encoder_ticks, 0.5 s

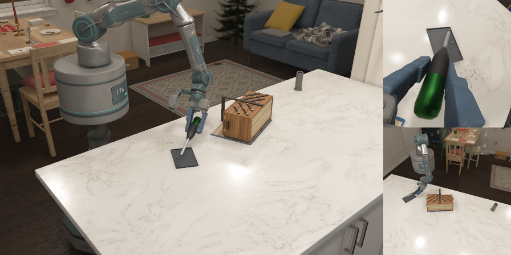R joints -5 64 98 -64 46 -28, 561 -111 837, -2 -65 -76, -100 0 3, 36. Torso joints 305. Base. Camera 1124 -1556 1674, -31 83 -47, 94 35 -1
1987,2778,3164,1316,2567,1734,36,305,0,0,2048

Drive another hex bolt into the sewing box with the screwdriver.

1985,2799,3179,1243,2555,1811,0,305,0,0,2048
